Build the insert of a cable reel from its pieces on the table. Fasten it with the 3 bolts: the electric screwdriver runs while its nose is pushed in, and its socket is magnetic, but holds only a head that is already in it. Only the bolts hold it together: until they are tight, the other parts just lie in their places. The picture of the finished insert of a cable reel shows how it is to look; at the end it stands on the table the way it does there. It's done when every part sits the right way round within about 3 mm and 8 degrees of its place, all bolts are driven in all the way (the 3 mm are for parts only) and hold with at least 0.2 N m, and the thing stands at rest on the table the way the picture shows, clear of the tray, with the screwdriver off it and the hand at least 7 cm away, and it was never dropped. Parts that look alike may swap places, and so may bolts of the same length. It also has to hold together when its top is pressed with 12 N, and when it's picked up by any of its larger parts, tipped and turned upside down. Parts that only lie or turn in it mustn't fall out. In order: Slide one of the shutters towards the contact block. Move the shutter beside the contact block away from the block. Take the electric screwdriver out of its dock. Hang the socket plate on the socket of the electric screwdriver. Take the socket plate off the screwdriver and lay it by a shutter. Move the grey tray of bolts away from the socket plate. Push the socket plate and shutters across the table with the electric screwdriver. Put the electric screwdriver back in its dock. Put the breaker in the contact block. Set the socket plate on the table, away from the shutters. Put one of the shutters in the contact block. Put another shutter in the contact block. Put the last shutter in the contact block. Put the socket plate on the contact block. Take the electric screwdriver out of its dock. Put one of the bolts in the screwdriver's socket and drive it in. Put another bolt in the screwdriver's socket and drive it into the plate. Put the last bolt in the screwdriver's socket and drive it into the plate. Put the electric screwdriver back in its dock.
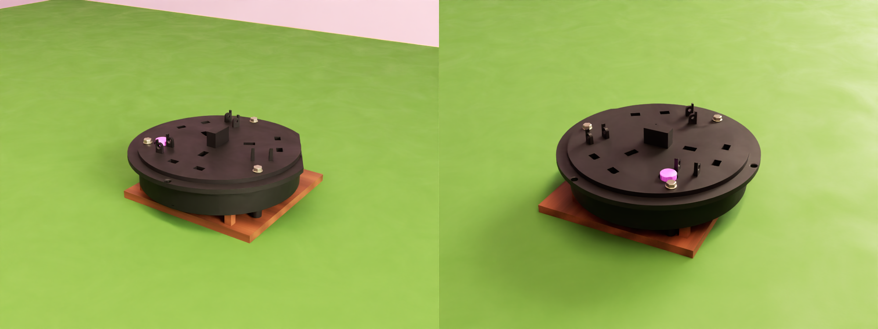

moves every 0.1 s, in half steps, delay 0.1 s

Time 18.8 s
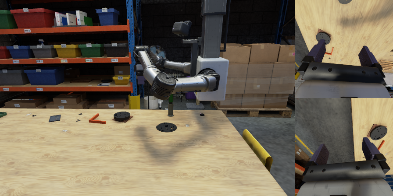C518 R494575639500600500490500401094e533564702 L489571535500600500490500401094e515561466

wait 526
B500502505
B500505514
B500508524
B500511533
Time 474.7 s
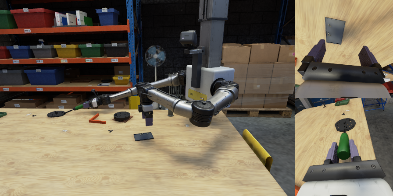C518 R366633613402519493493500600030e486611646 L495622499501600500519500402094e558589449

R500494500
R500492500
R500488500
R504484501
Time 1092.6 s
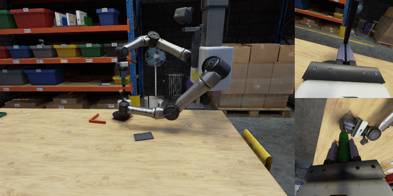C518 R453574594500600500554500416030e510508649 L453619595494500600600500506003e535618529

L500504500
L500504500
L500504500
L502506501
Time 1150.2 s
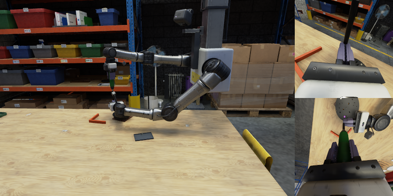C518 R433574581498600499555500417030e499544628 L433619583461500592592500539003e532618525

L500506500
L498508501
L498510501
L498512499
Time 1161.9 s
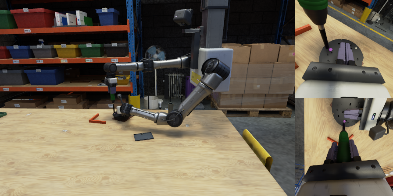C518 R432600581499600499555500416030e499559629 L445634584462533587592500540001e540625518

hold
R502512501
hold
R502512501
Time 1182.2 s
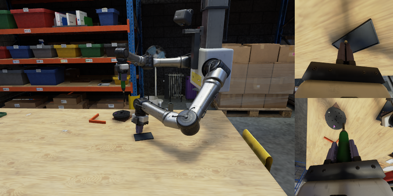C518 R455574570497600499555501417030e499553635 L482644513493600494580502440002e545606461

L471480561548478474500
L467484568555476471500
L466484572558476470500
L466482572558476470500
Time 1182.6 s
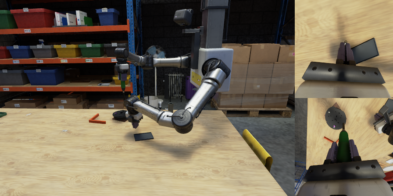C518 R455574570497600499555501417030e499553635 L475640527512594533590504456002e539609471

L466482572559474474500
L466482572560474479500
L467482570562476484500
L463478569564476486500
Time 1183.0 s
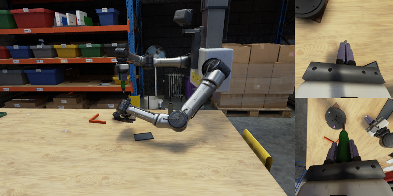C518 R455574570497600499555501417030e499553635 L468636542517567572597503474002e537615483

L459476568563474490500
L457476567564474492500
L458478565564474492500
L463480560555476494500
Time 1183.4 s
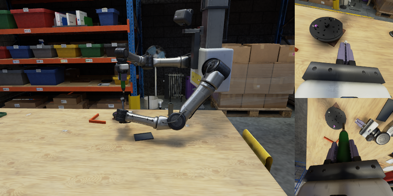C518 R455574570497600499555501417030e499553635 L459631557505526597600503494002e537621498

L471480552545480495500
L480484544530488496500
L488488538517492498500
L492492531508496500500
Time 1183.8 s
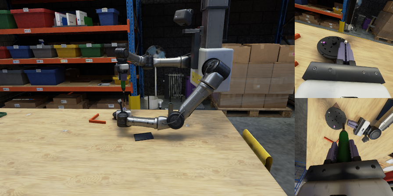C518 R455574570497600499555501417030e499553635 L455628567495502600600500505002e538623508

L497494526
L499496518
L501498513
L500500508
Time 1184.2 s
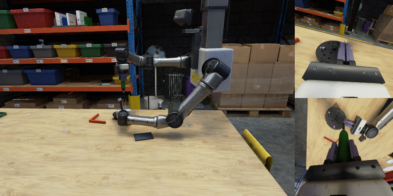C518 R455574570497600499555501417030e499553635 L454627571494500600600500506002e537623511

L499500504
hold
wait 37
L500498500500500500509
hold
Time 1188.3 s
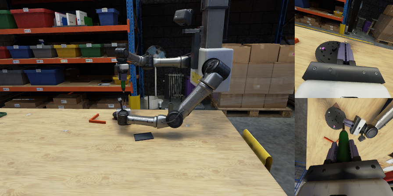C518 R455574570497600499555501417030e499553635 L454627571494500600600500506002e537623511

L500496500
L502492501
L504486501500500500509
L506484502
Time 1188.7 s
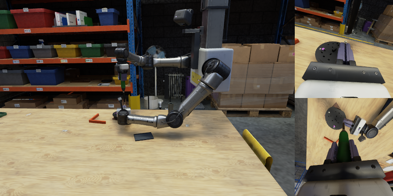C518 R455574570497600499555501417030e499553635 L455625571494500600600500506003e538624511

L506484502
L506488502
L504490501
hold
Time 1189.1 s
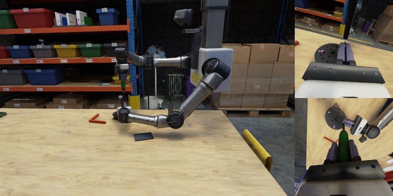C518 R455574570497600499555501417030e499553635 L456623572494500600600500506003e539625510

hold
hold
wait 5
L500498500
L500492500
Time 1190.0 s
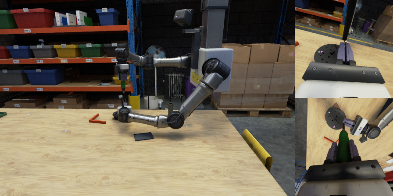C518 R455574570497600499555501417030e499553635 L456622572494500600600500506003e539625510

L500488500
L500486500500500500509
L500486500
L498488499
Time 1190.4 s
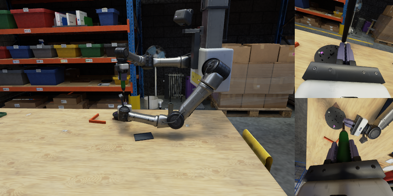C518 R455574570497600499555500417030e499553635 L456620572494501600600500506003e539624510

L498488499
hold
R500506500500500500500 L498494501
L496498501
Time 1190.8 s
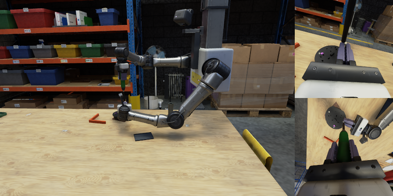C518 R455573570497600499555501417030e499553635 L456619572494501600600500506003e538624510

L494500500
L494498500
L494498498
L494498498
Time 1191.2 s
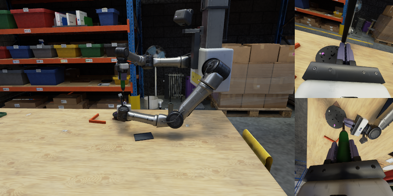C518 R454573570495600499555501416030e499553636 L455619572495501600600500505003e538624510

L494498498
L499498498
hold
L503498497
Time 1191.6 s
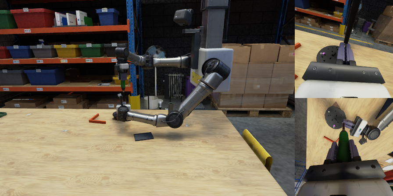C518 R455573570497600498555500417030e499553635 L455620571494501600600500506003e537623510

L504496499
L504496501
R498504501 L503498505
L501498504
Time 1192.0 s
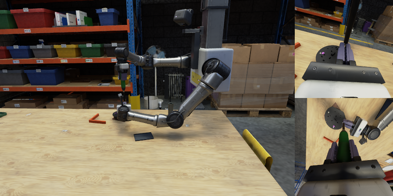C518 R455573570498600498555500417030e499553635 L455619572494501600600500506003e538624510

L499498504
L496498501
L494498500
L496496499
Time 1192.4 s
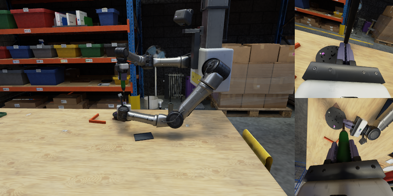C518 R455573570497600499555501417030e499553635 L455620572494501600600500506003e537623510

L499496498
L501496496
L502496499
L502494501
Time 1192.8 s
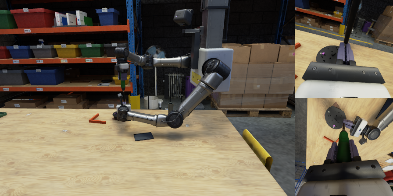C518 R455573570497600498555500417030e499553635 L455619572494501600600500506003e537623510

L502492501
L500490500
L500490500
L500490500
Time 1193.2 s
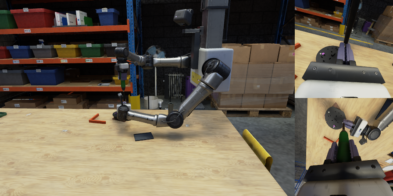C518 R455573570498600498555500417030e499553635 L455618572494501600600500506003e538623510

hold
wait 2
L500498500
L500502500
hold
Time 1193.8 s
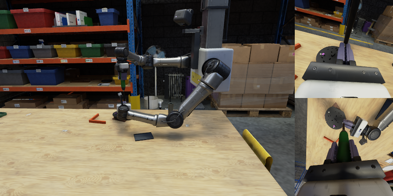C518 R455573570498600498555500417030e499553635 L455618572494501600600500506003e538624510

hold
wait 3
L498498501
L498500501
L500502500
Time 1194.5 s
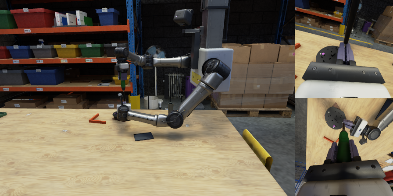C518 R455573570497600499555500417030e499553635 L455619572494501600600500506003e537623510

L500502500
L500504500
hold
L500504500
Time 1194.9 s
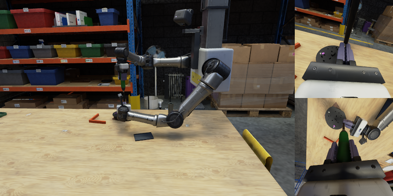C518 R455574570497600499555500417030e499553635 L455620572494500600600500506003e537623510

L500506500
L500510500
L500512500
L500514500
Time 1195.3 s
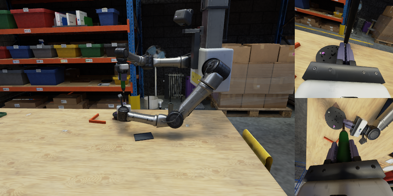C518 R455574570497600499555501417030e499553635 L455621572494500600600500506003e538624511

L500516500
L500516500
L500516500
L498512501
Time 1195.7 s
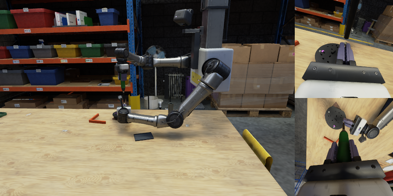C518 R455574570497600499555501417030e499553635 L455624572494500600600500506003e538624511

L498508501
hold
hold
hold
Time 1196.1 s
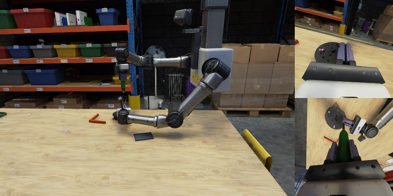C518 R455574570497600499555501417030e499553635 L455625572494500600600500506003e538624511

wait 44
L501498498
L501494498
L502490499
L502488499
L502488499
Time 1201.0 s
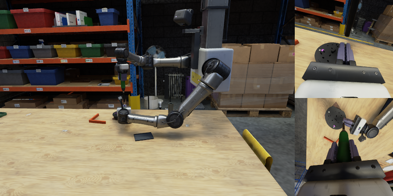C518 R455574570497600499555501417030e499553635 L455624572494500600600500506003e538624511

L502486501
L502488501
L502492501
hold
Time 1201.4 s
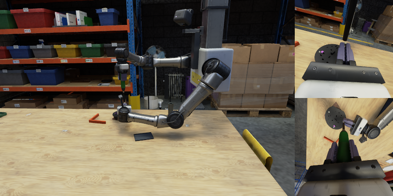C518 R455574570497600499555501417030e499553635 L456622572494500600600500506003e538624510

hold
hold
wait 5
L501500496485500500500
L500500492465500499500
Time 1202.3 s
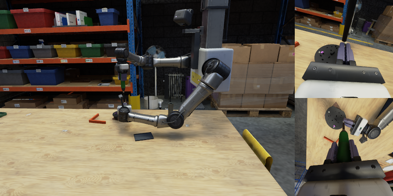C518 R455574570497600499555501417030e499553635 L456621572494501600600500506003e538624509

L499498489451500497500e481474447
L499496489447500496500
L498492491459500497500
L501492496482500499500
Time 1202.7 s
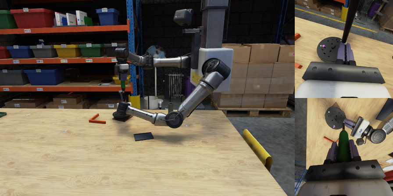C518 R455574570497600499555501417030e499553635 L456621570495535594600500506003e534618500

L500492500
L500492500
L498492501514500502500
L497492505537500502500
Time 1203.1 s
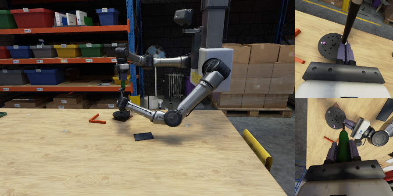C518 R455574570497600499555501417030e499553635 L456620570495539592600500505003e534618500

L499494510551500501500
L501494511555500504500
L498496508543500503500
L495498503
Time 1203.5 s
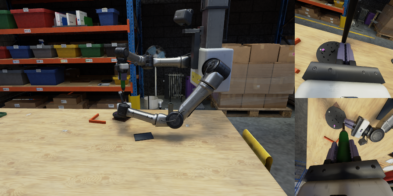C518 R455573570497600499555501417030e499553635 L456619571495505600600500505003e538624508

L492498500
L492498498
L494498498
L496498501
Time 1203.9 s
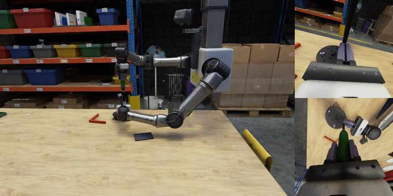C518 R454573570496600499555501417030e499553635 L455619571495501600600500505003e537623509

L496498499
L499498496
L503498495
L505498497
